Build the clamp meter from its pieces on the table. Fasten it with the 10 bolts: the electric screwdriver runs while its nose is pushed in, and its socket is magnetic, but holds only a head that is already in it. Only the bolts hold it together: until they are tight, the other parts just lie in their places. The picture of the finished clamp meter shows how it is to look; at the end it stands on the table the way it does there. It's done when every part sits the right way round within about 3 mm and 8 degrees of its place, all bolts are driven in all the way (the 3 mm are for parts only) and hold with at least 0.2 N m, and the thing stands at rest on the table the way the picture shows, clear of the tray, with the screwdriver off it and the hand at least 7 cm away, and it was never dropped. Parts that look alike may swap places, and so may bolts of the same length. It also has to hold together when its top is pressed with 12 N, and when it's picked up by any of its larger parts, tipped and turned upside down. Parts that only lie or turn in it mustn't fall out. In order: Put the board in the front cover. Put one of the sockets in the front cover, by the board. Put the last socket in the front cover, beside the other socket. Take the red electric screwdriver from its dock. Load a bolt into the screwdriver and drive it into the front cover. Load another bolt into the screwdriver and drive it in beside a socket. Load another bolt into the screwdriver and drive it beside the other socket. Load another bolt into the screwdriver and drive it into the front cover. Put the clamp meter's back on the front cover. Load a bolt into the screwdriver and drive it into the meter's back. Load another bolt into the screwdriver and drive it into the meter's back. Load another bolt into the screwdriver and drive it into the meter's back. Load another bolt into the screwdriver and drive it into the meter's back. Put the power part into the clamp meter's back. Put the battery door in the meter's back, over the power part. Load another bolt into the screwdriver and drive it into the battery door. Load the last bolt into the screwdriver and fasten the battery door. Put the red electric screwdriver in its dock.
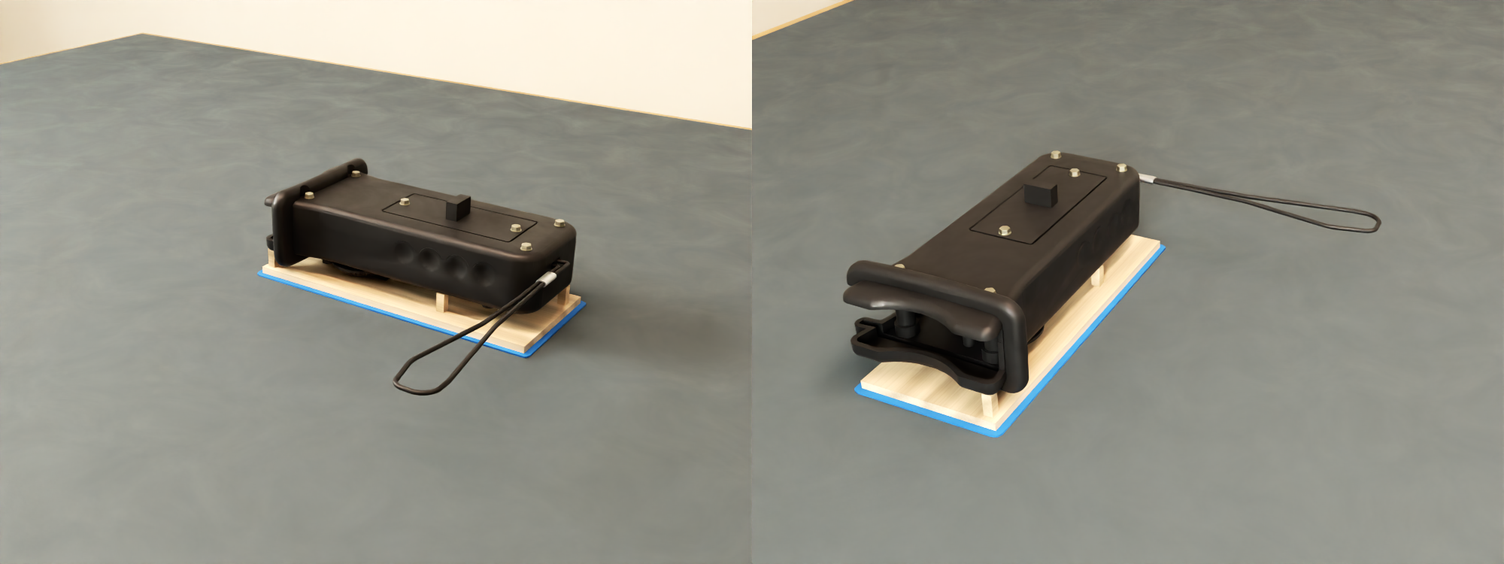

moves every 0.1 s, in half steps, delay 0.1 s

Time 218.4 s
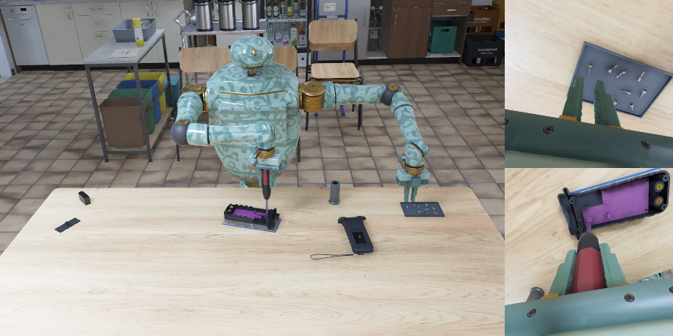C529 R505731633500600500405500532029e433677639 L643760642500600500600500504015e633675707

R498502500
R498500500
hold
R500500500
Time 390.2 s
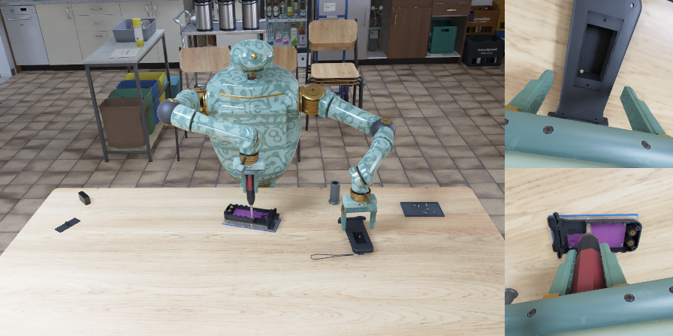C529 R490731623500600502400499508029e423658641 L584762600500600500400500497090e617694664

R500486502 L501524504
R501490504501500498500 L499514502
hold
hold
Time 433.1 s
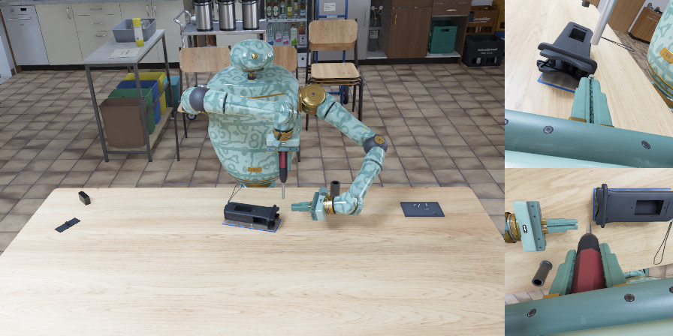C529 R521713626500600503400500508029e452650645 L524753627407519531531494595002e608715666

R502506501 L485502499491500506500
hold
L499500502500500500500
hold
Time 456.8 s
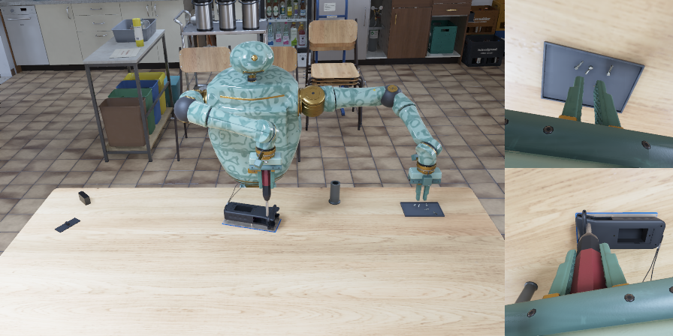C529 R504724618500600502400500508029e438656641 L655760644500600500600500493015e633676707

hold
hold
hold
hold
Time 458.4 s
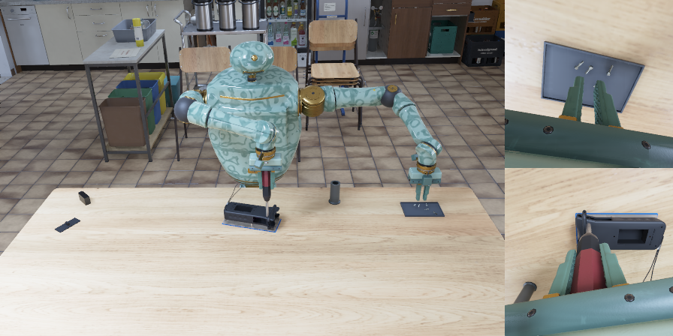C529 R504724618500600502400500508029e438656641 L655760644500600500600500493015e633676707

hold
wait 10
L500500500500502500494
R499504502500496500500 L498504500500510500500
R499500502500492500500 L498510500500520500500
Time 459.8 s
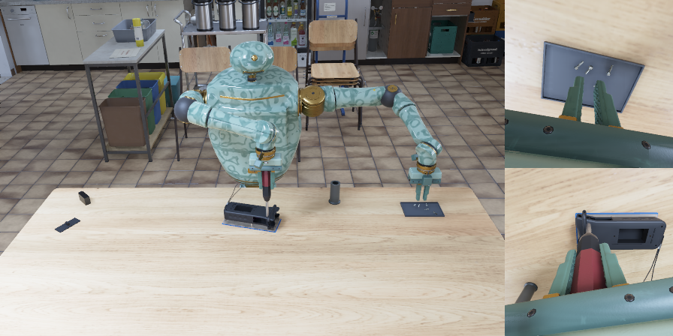C529 R504724618500600502400500508029e438656641 L655760644500600500600500492008e633676706

R498496500502492500500 L498518500500536500500
R500494500502494500500 L498528500500546500500
R500492502 L500530502500534500500
R500486502500498500500 L502526501500514500500
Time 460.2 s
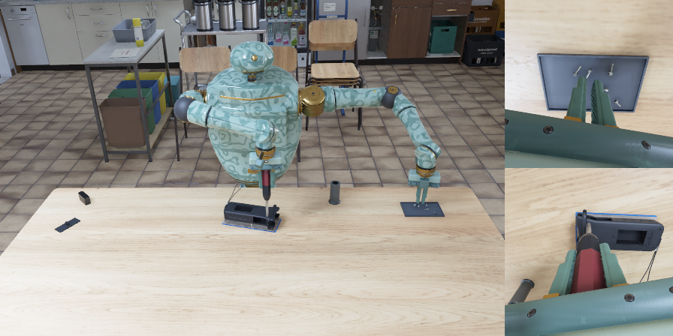C529 R504723617500600502400500503029e438655641 L654765644500600501594500465008e633677704

L500516502
R499492502 L499510502
L499506502
L500506502500500500492
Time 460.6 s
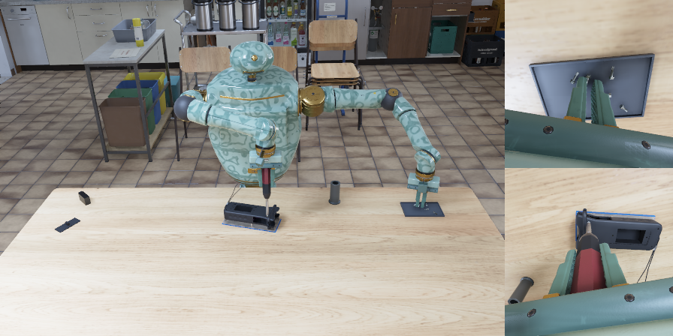C529 R504722618500600502400500502029e437654641 L655768644500600500593500462008e633678703

hold
hold
L499498502
hold
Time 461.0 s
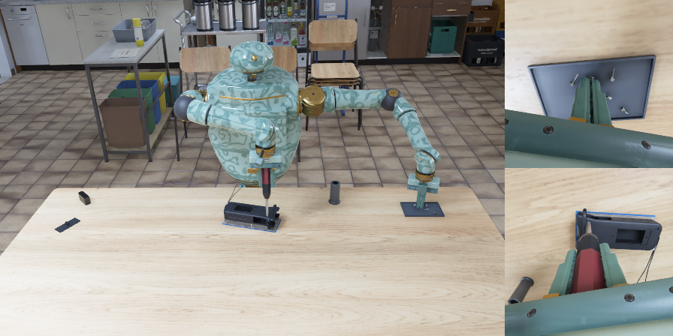C529 R504722618500600502400500502029e438654641 L655769644500600500593500462002e633678703

hold
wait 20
L500494500
L498488500
L494476501500504500500
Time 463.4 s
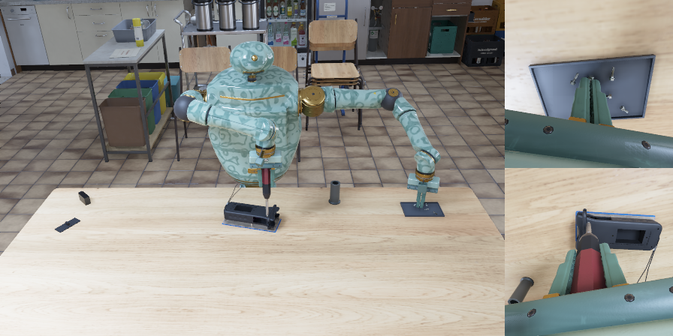C529 R504722618500600502400500502029e438654641 L655768644500600500593500462002e633678704

L490462500500510502500
L475458498502526508500
L456462496501546514500
L438472493501562520500
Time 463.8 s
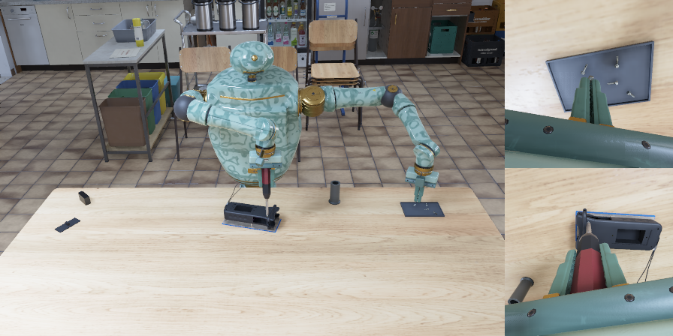C529 R504722618500600502400500502029e438654641 L649759643495600502583505444002e633675707

L427482489500572525500
L420488487497578528500
L417490488493580529500
L415488488487580530500
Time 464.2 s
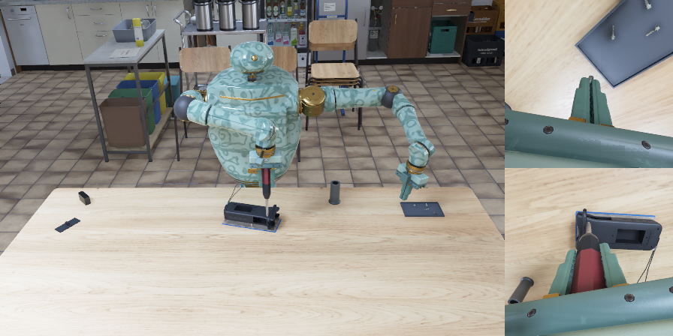C529 R504722618500600502400500502029e438654641 L632756641478597507536515408002e633676704

L415486490485580532500
L414488492481578533500
L414490492478576534500
L413490490474574535500
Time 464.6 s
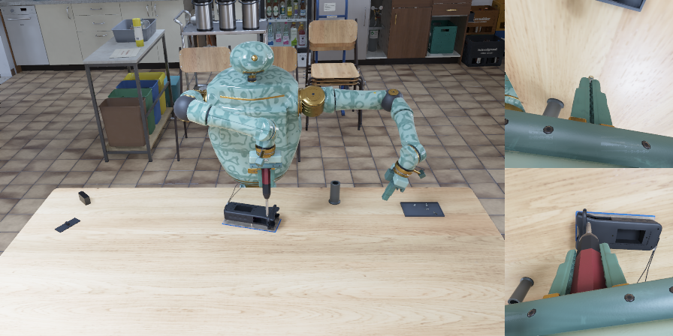C529 R504722618500600502400500502029e438654641 L612754639460591513474503403002e633679700

L415494488470572536500
L417496488466570537500
L417494490464568538500
L418492491460566539500
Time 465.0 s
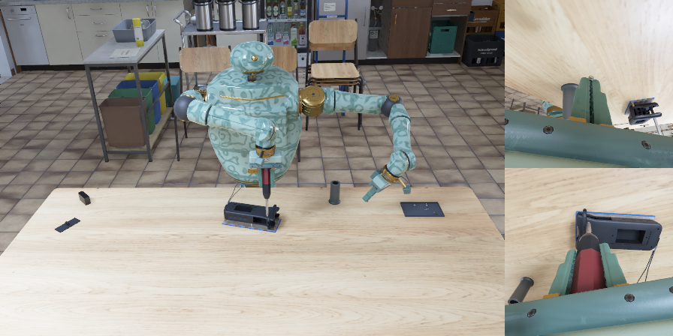C529 R504722618500600502400500502029e438654641 L594753637444581518432468434002e632683694

L420490491458564539500
L417490490454562540500e492518469
L415492488451558543500
R500496500 L416492486449554543500
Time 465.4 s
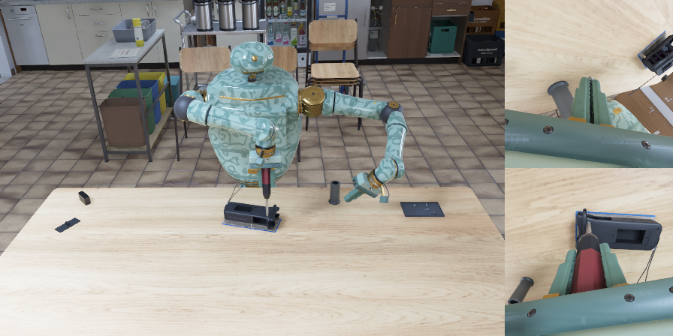C529 R504722618500600502400500502029e437655641 L578751635432570522426435480002e630687689

L420492487447552544500
R500494502 L422494486445548542500
R500490502 L420496487443544545500
R500474502 L419500487439542546500
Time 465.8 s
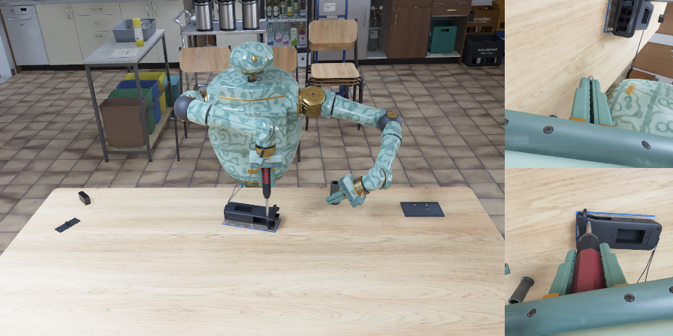C529 R505721618500600502400500502029e438654641 L557750631419553527461418542002e626695680

R501456504 L417504490437540546500
R513450509 L420504491437534546500
R529452516 L422504492437530546500
R547468525 L422504492433528547500
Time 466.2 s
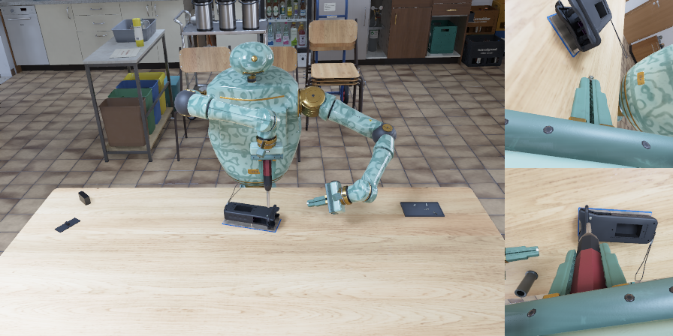C529 R508711619500600502400500502029e440649644 L539751629411535530505442582002e619706673

R562488534 L423502490433524545500
R562506534 L430502491440518542500
R549516525 L442504492449512535500
R528516514 L459504494463508526500
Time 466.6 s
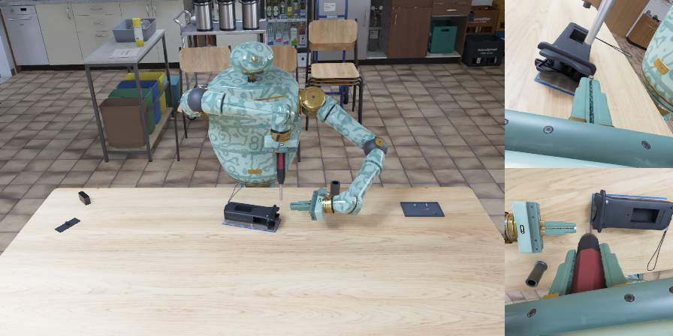C529 R519712625500600502400499502029e449649645 L525752627407521531528484595002e612715669

R510508506 L479500497481504513500
R502502501 L490500500491502506500
hold
hold
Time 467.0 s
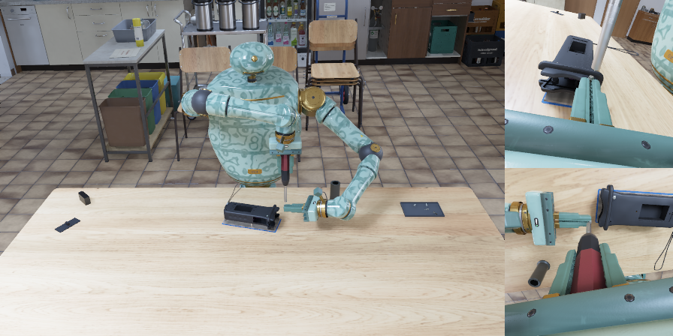C529 R522714626500600502400500502029e453651645 L521753626406515531532501595002e608720667

hold
hold
hold
hold
hold
hold
hold
R499498502
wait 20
R497502503
R495508503
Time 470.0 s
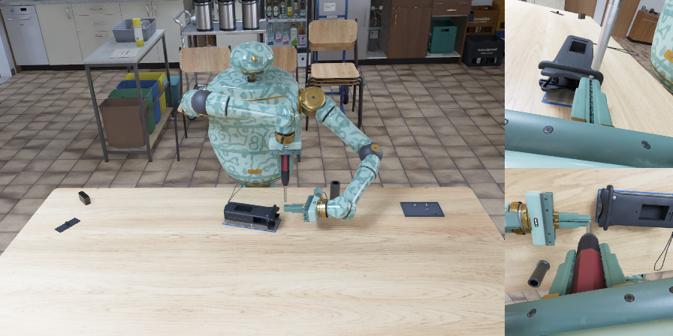C529 R522714626500600502400500502029e453651645 L521753626406516531532501595002e608720667

R496512501
R500512498
R502510500
R500508500
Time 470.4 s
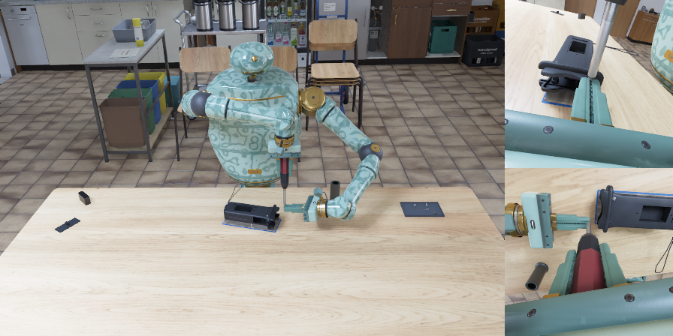C529 R521718626500600502400500502029e452653644 L521753626406516531532501595002e608720667

R499504502
R500504502 L498494500
R500506502500500500500
R500508502
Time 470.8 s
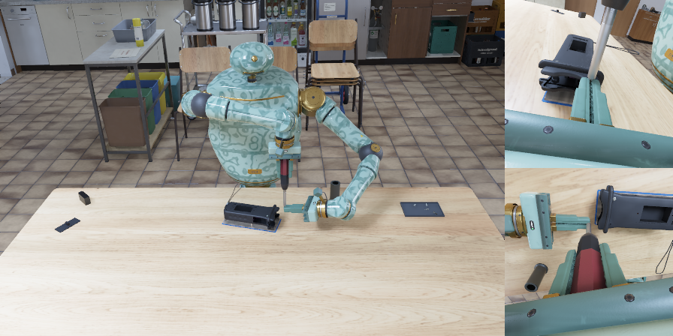C529 R521718626499600502400499502029e452653644 L521753626407517531532501595002e608720667

R499508502
R499508502
R500510502
R500510502 L500494502
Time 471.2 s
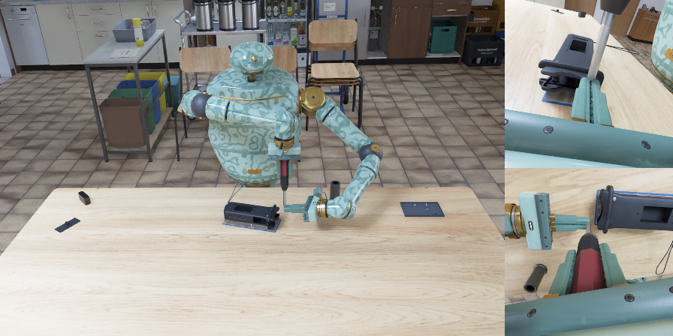C529 R521719626499600503400499502029e452654644 L521753626407517531532501595001e608720667

hold
R498504500
R498498500
R500496500
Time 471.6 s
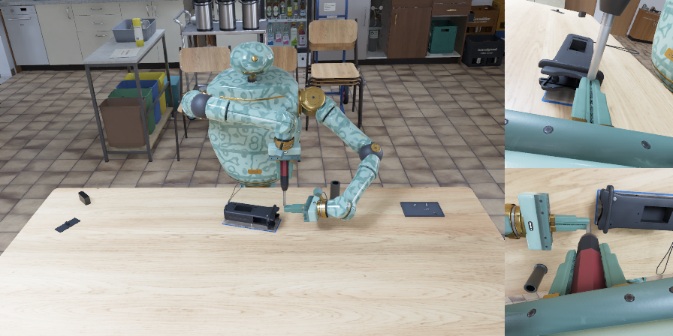C529 R521719626500600503400500502029e452654644 L521753626407517531532501595001e608719667

R500500502
hold
hold
hold
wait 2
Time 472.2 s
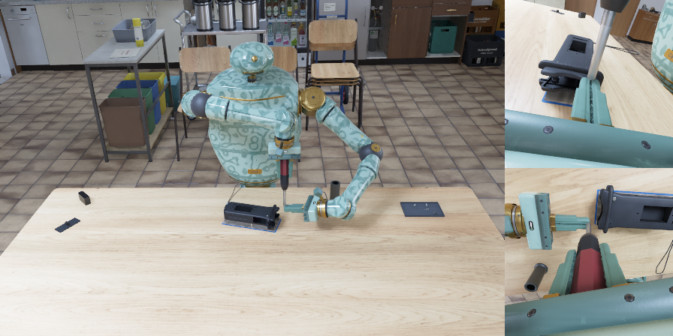C529 R521718626500600503400500502029e452653644 L521753626406516531532501595001e608719667

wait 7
R499498502
R499492502500496500500
R497486503500486500500
R497482503500476500500
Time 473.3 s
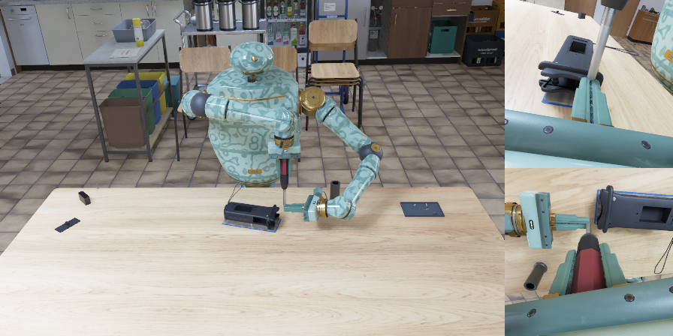C529 R521717626500600503400500497029e452653644 L521752626406516532532501595001e608719667

R498480500500468500500
R500484500500470500500 L500500502500500502500
R500490502500484500500 L500500500505500511500
L498500500506498517500
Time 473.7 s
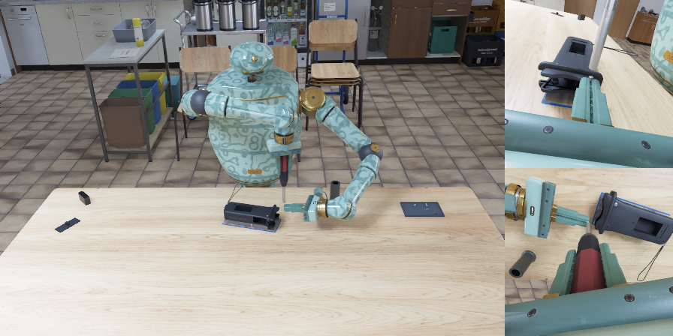C529 R520714626499600503402500478029e452651645 L521752626406512532532500595001e607721667

hold
L499500502
hold
R500498500500498500500 L500500502
hold
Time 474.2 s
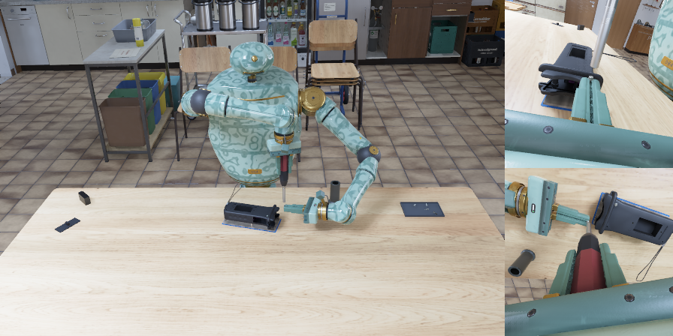C529 R521714626499600503402500478029e452651645 L521753626405507531531500595001e606722668

hold
R499496502
hold
hold
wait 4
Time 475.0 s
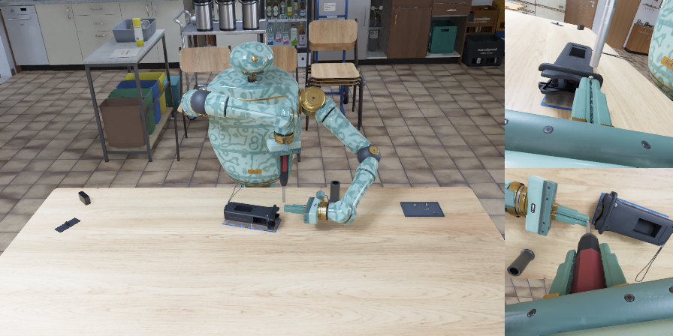C529 R520714626499600503403500477029e452651645 L521753626405507531531500595001e606722668

hold
hold
hold
hold
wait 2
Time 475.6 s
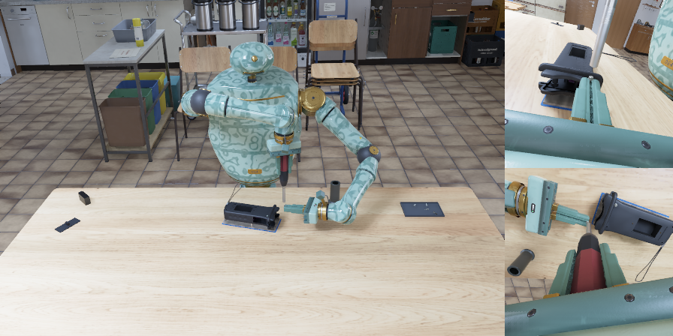C529 R520714626499600503403500477029e452651645 L521753626405507531531500595001e606722668

hold
hold
hold
hold
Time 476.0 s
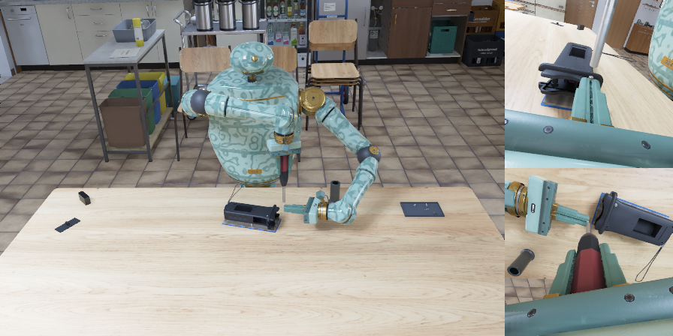C529 R520714626499600503403500477029e452651645 L521753626405507531531500595001e606722668

hold
hold
hold
hold
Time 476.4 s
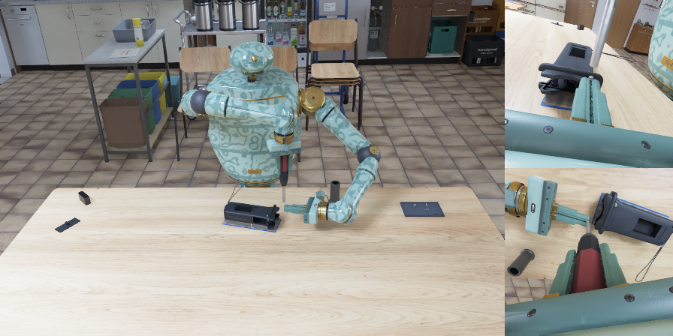C529 R520714626499600503403500477029e452651645 L521753626405507531531500595002e606722668

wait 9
R500498502
R504500501
R507504502
R502510501
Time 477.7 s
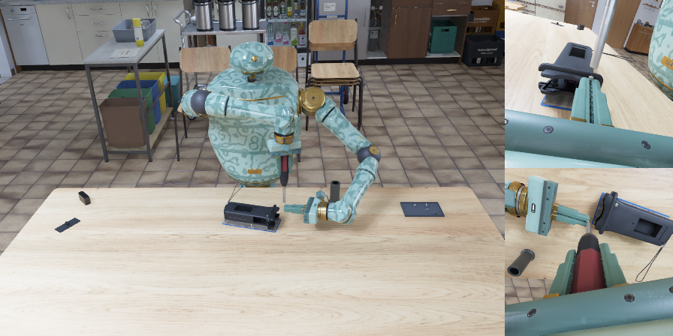C529 R521715626499600503403500477029e453651645 L521753626405507531531500595002e606722668

R500512500
R498510500
R500506502
R500502502
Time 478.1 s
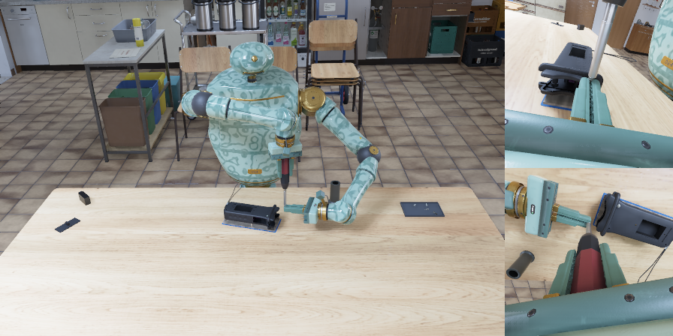C529 R521718626499600503403500477029e453653644 L521753626405507531531500595002e606722668

R500502502
R498504500
R498506500
R500506500
